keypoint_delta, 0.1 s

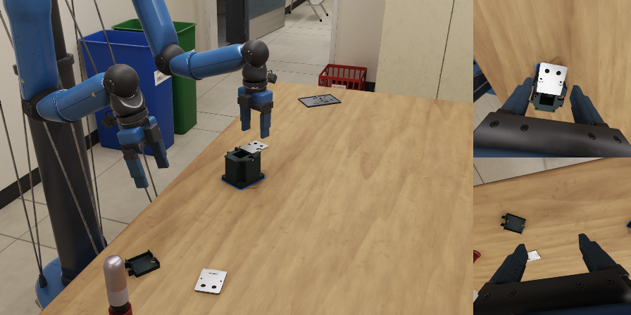R -205 564 1018, 23 97 -8, 36 0 93, 88. L 45 594 1320, 0 100 -1, 69 -1 -73, 66. Base. Camera 737, -1 46 89, 100 2 0

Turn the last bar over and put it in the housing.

R506501494497500500500500499 L498498505504501503498501497 B500500500
